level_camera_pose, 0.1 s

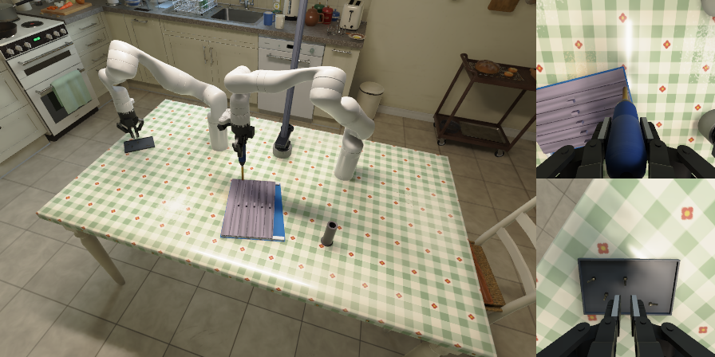R -651 874 1162, 0 100 0, 92 0 40, 11. L -82 746 905, 0 100 1, 29 -1 96, 33. Camera 1705, 3 71 70, 100 -4 0
R337718540500600500592500540011 L479686476500600501529499596033

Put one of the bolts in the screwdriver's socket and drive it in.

L480687476500600501529499596000
